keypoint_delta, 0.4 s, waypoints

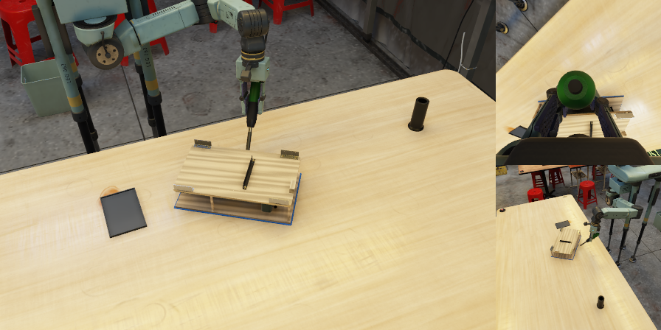R -7 832 1140, -1 99 -17, 96 -3 -27, 30. Base. Camera 1713, -2 68 73, 100 3 0

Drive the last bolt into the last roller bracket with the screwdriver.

R493509512543497477486495489
